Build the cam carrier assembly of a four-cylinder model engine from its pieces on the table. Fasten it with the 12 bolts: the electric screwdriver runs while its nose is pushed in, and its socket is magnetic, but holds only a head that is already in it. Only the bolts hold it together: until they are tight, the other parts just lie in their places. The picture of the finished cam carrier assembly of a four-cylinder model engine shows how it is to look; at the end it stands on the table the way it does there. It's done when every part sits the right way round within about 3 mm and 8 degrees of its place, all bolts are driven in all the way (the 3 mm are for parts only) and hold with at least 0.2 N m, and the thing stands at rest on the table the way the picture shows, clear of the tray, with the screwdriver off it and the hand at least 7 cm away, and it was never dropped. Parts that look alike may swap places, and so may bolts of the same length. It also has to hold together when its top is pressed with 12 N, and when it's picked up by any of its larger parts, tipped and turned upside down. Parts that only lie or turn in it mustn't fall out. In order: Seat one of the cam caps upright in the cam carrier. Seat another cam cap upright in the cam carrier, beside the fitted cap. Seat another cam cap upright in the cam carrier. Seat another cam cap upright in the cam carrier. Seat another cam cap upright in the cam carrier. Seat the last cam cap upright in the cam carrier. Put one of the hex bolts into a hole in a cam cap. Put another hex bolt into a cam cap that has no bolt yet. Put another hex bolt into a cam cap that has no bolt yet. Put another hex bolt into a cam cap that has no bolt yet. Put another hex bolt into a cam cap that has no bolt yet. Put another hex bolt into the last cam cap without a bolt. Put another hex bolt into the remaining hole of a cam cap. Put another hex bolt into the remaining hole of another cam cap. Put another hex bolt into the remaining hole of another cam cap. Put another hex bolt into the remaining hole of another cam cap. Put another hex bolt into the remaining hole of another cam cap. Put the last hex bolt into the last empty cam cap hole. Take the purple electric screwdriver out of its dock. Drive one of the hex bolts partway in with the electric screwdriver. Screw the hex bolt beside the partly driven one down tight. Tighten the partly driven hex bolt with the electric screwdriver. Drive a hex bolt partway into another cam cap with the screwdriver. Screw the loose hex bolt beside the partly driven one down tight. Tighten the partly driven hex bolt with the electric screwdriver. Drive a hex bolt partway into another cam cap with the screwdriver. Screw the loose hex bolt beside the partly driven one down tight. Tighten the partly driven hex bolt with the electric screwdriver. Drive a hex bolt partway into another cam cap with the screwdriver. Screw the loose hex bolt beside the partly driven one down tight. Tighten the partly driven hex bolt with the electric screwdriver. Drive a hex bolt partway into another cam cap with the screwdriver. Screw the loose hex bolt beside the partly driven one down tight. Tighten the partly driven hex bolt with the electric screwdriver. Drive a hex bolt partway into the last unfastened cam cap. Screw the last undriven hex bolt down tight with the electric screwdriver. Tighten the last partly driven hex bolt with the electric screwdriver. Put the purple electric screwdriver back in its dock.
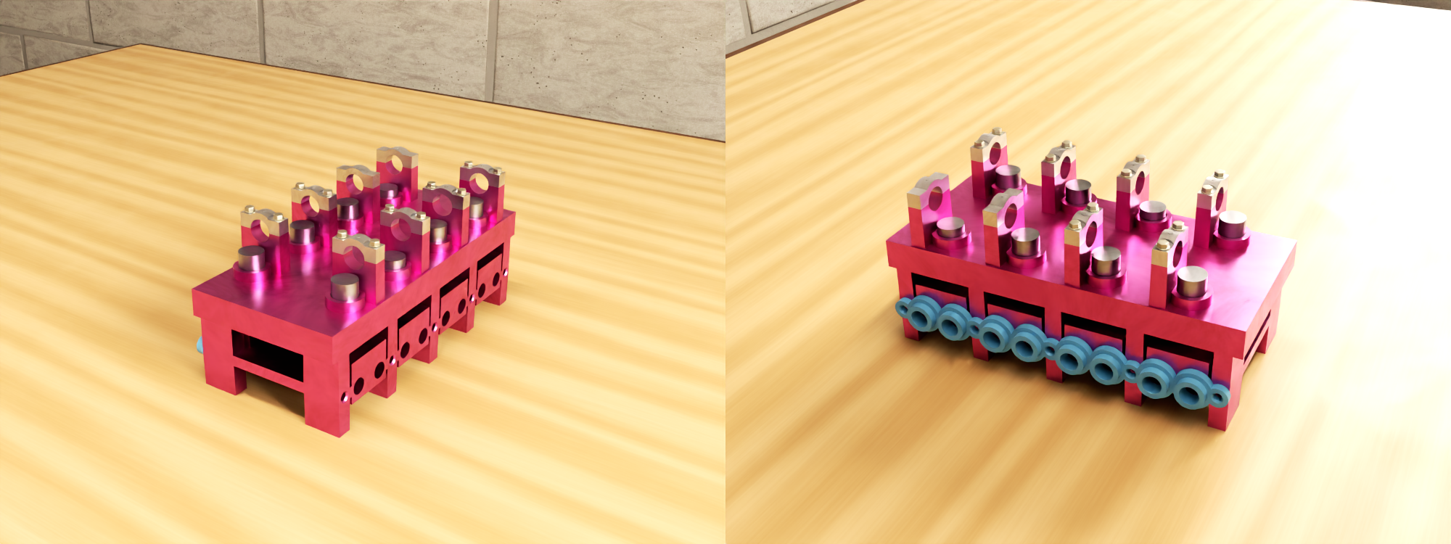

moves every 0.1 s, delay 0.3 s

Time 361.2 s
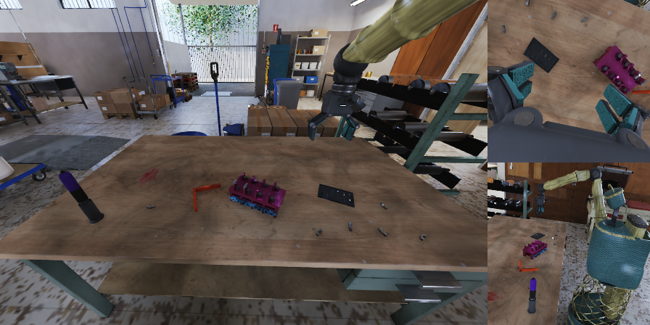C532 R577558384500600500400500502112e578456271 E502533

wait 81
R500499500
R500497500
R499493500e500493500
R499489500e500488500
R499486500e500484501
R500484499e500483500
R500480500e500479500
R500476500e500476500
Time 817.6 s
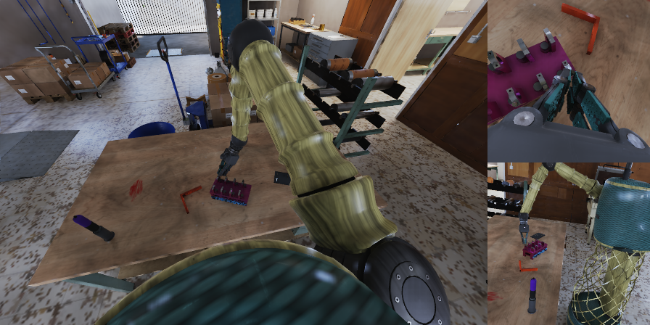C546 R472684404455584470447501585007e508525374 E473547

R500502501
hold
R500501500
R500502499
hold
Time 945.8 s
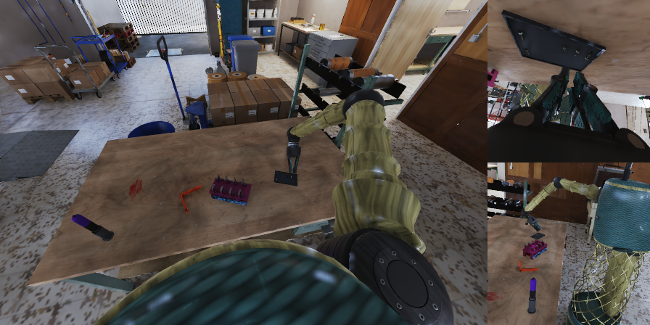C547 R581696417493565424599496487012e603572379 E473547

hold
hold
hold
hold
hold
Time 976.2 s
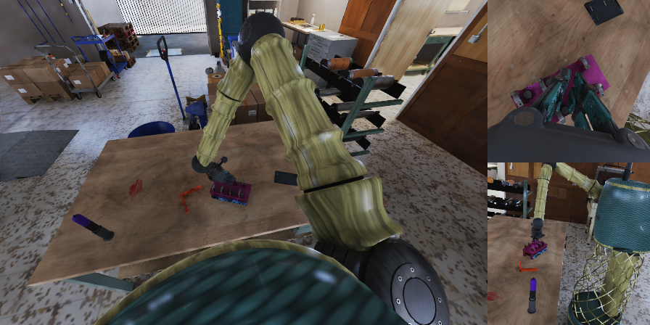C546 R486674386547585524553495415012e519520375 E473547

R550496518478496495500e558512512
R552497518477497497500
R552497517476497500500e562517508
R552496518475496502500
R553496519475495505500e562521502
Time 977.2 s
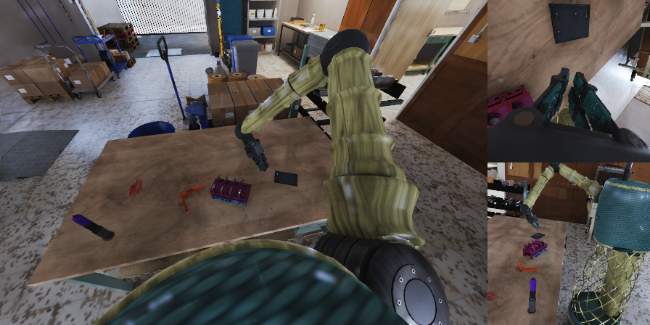C546 R537667404548580463566440455012e582534381 E473547

R538520514482497521500
R533531512484497523500
R528539510487498524500
R525542508490499524500
R521540507493499523500
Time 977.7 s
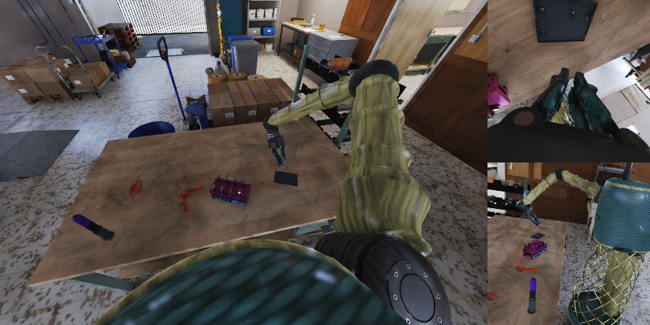C546 R563675414521573434589458482012e603553378 E473547

R518536506495500521500e509541498
R514530504497500516500
R509524502498500511500
R503515502499500507500
R501509500
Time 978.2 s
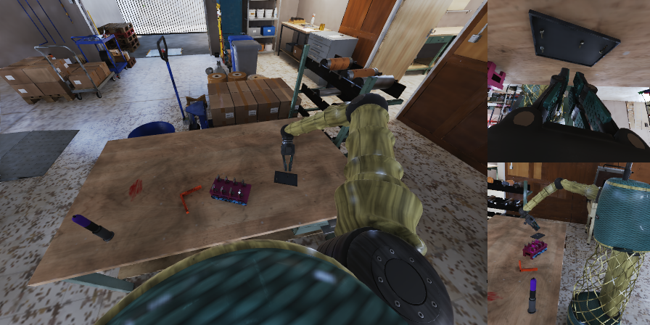C546 R575695417494565425599494487012e608576377 E473547

hold
R499500499501500500500
hold
hold
hold
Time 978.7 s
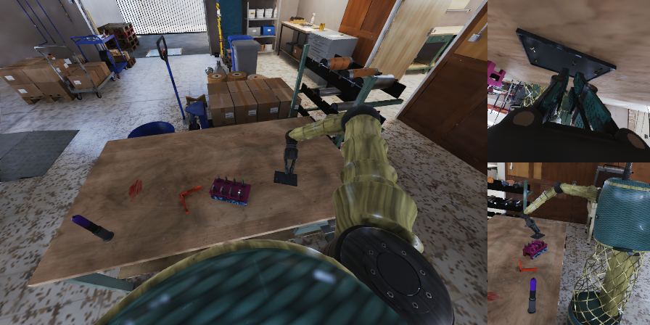C547 R575700418490564424599500487012e607580377 E473547

hold
hold
hold
hold
hold
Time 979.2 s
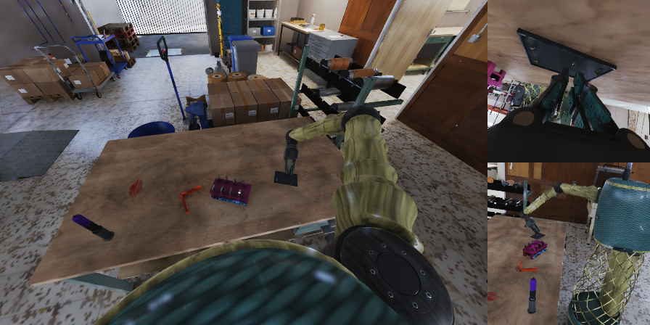C546 R576700418490564424599500487012e607581377 E473547

hold
hold
hold
hold
hold
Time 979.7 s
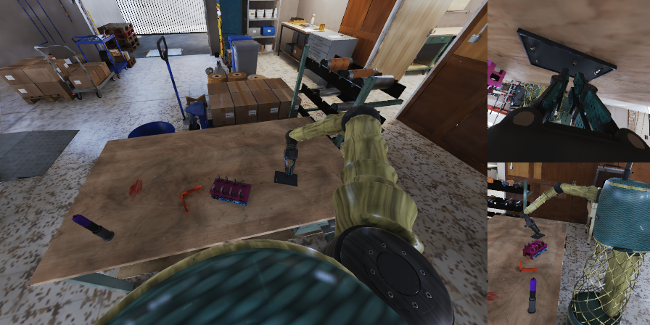C546 R576700418490564424599500487012e607581377 E473547

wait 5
R499501500
R499503500
R500505500
R500505500
R500504500
R500503500
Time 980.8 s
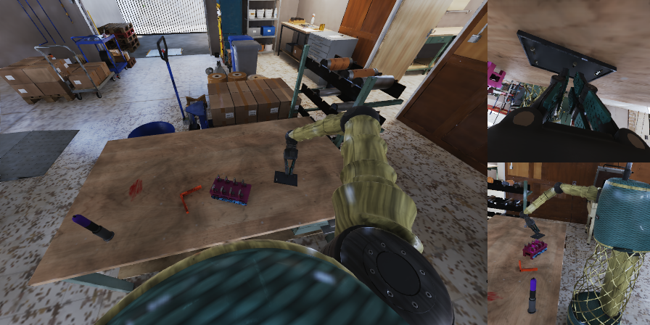C546 R576701418490564424599500487012e606582378 E473547

R500502500
R500502500
hold
R499501499
hold
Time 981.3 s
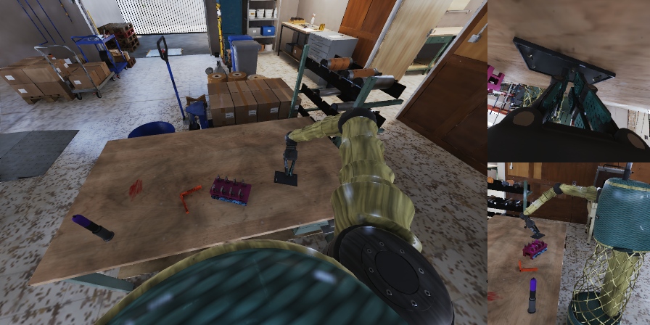C546 R576703419490564424599500487012e605583378 E473547

hold
R500500500
R500501500
hold
R499499499
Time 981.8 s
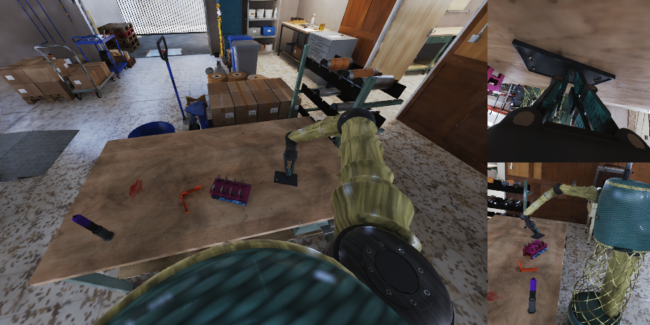C546 R576704419490564424599500487012e605583378 E473547

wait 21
R499499500500500500495
hold
hold
R500500499
hold
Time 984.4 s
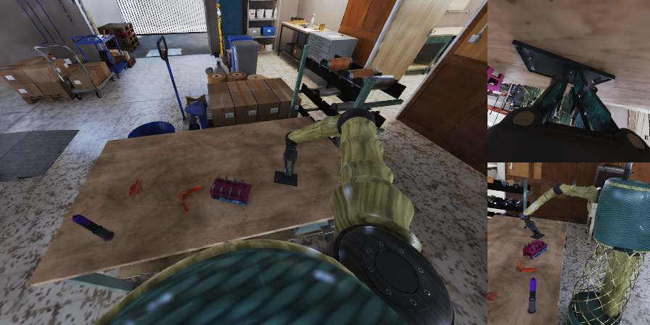C546 R576704419490564424599500487007e605584378 E473547

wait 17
R500497499
R499494499
R495490499501500500500
R491486497503502499500
R483480494507504499500
R475476489511507498500
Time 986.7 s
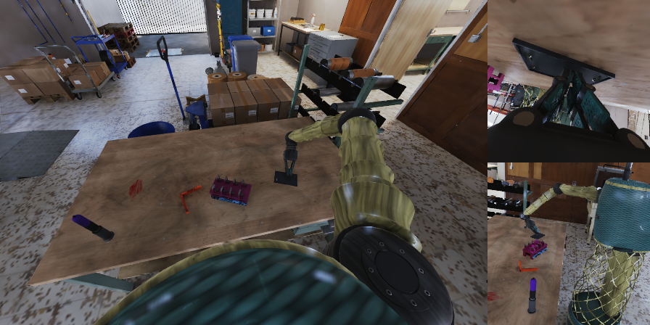C546 R576702418490564424599500487006e606582378 E473547

R464474486514509497500
R457475484516511496500
R452475483518512495500e526470481
R452476483518512494500
R451475483518512494500
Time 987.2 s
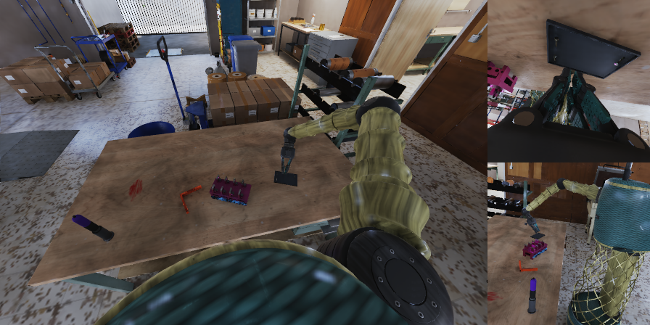C546 R562692414485578439597499476006e619565371 E473547

R451475484518512493500e498467496
R449476484518512492500
R448476484517512491500
R449478484516512490500e452453514
R451480485515512490500e445457515
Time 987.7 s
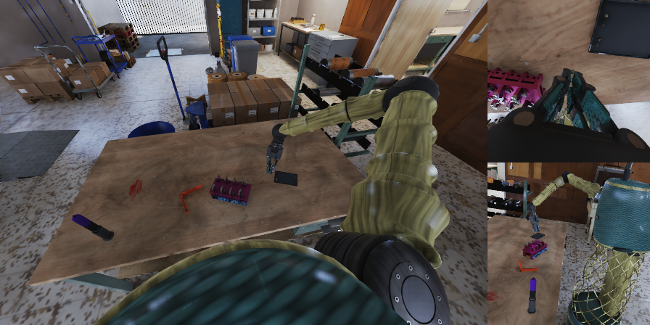C546 R537679405486595472589500455006e620548367 E473547

R453484486514512490500e437463515
R455487486513511490500e428466515
R455492486513510489500e419471514
R456498487512510489500
R456503487511510489500e413489508
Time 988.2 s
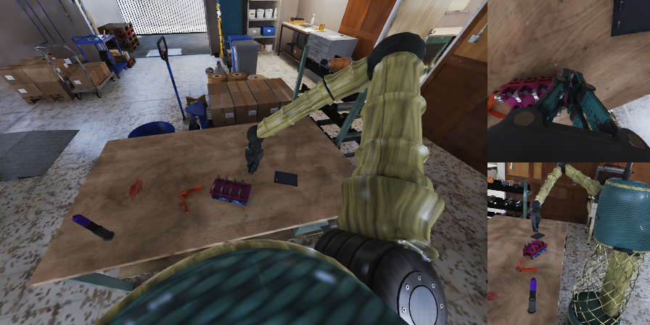C546 R511669397502600502577500437006e589525375 E473547

R457507488511510489500
R457510489510510489500e413504502
R458512489510509488500
R459515490509509488500e419518496
R465516491507508490500
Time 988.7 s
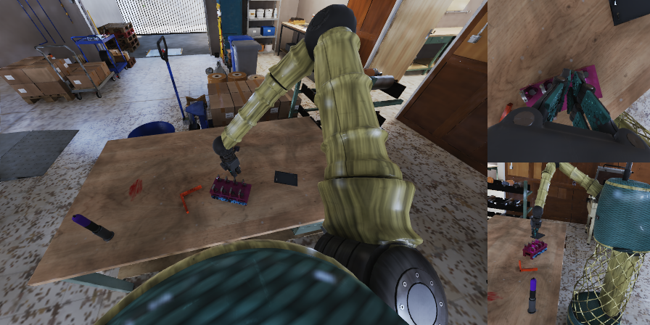C546 R488669391524595521564500423006e542519379 E473547

R474514493505506492500
R484511496504503495500
R492507499502501498500e486510499
R497504500
hold
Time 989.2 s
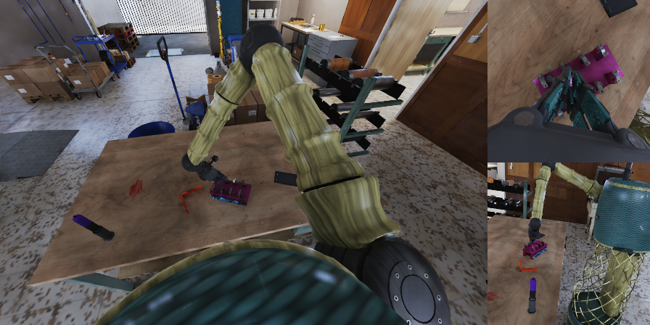C546 R470678386545585528553500415006e510529376 E473547

hold
hold
hold
hold
hold
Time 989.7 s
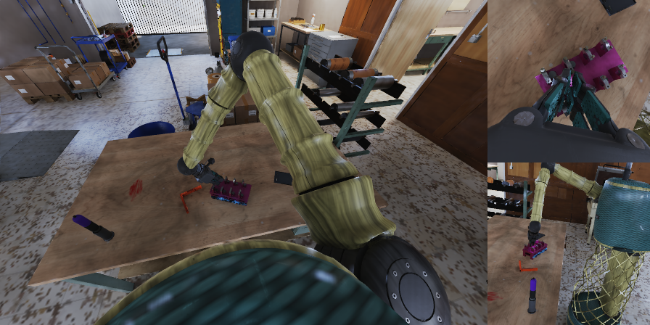C546 R468679386545584528553500415006e509530376 E473547

hold
hold
hold
hold
hold
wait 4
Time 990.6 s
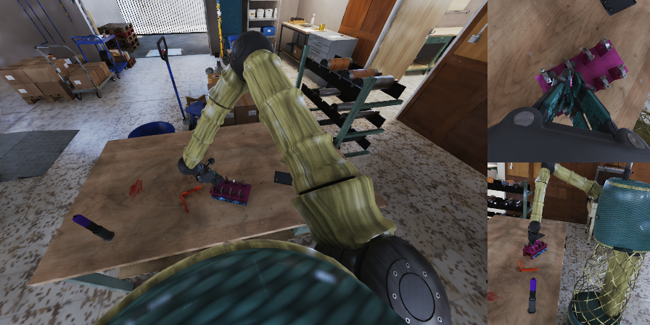C546 R468679386545585528553500415006e509530376 E473547

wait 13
R500500501
R502502502
R504503502
R504503502
R504502503
R503503503
R503503502
R502502501
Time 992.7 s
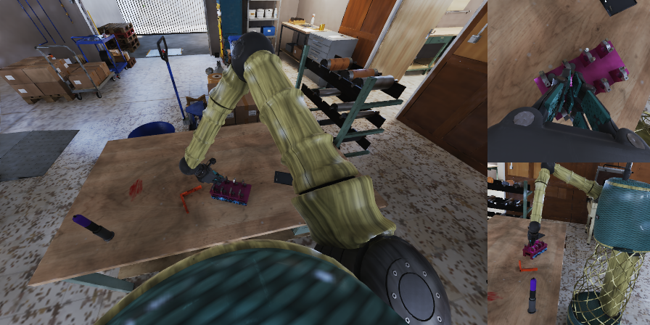C546 R470681388545585528553500415006e510531377 E473547

R501501500
R500501500
R500501500
R500501500
hold
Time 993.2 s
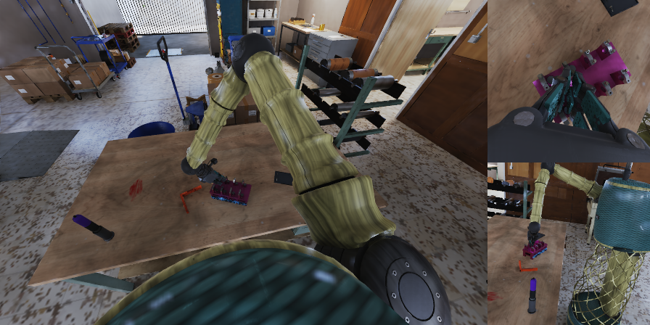C546 R471682389545585528553500415006e510532377 E473547

R500501500
hold
hold
hold
hold
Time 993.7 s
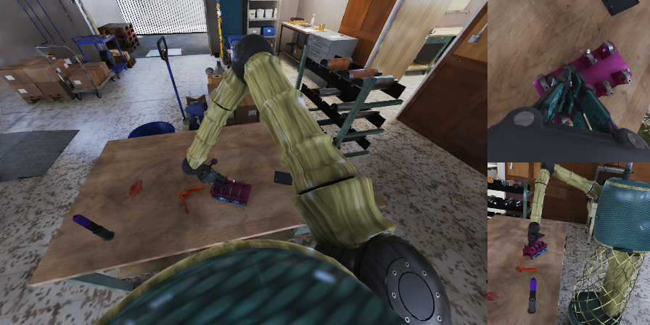C546 R471682389545585528553500415006e510532377 E473547

hold
hold
hold
hold
hold
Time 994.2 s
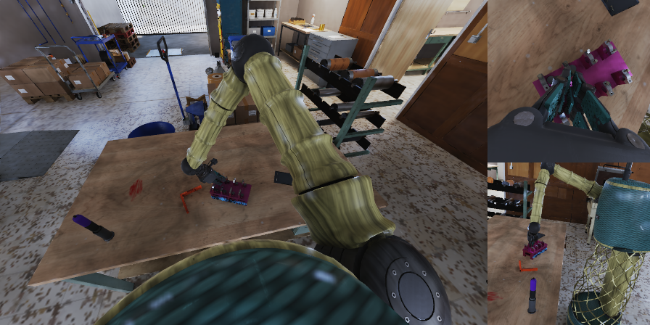C546 R471682389545584528553500415006e510532377 E473547

hold
hold
hold
hold
R500500500500501500500
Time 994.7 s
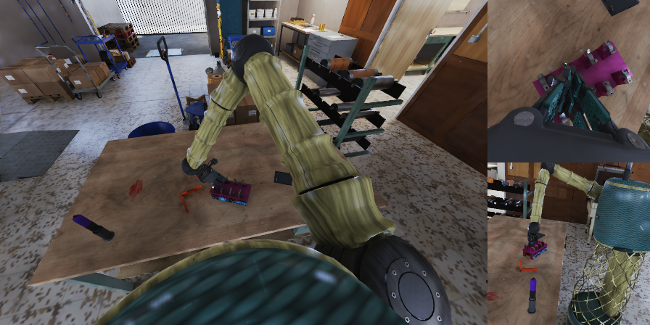C546 R471682389545584528553500415006e510532377 E473547

R499500499
hold
hold
R501500499
hold
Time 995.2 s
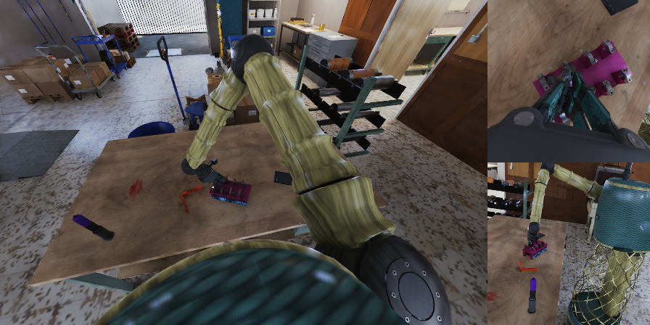C546 R471682388546584528552500414006e509532377 E473547

R501500500
R500500501
R499500501
R498500499
R499500498
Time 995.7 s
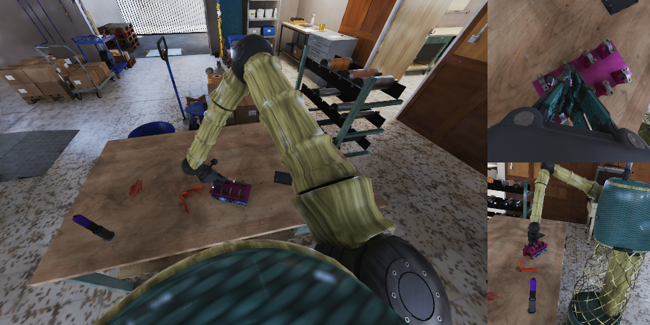C546 R471682388546585528552500415006e510532377 E473547

hold
R501500499
R501500500
hold
hold
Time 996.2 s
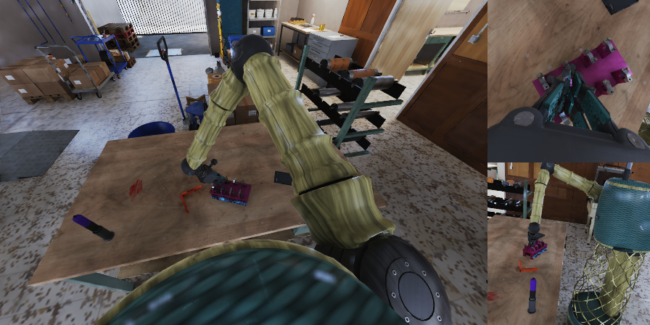C546 R471683388546584528552500415006e509532377 E473547

hold
R499500500
hold
hold
R500501500
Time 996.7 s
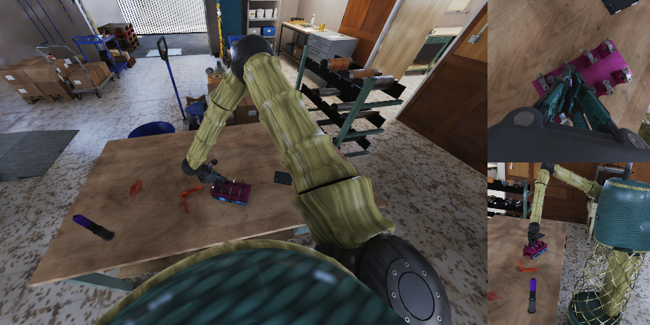C546 R471683388546585528552500414006e509532377 E473547

hold
R500501500
R500501500
R499502500
R499502500
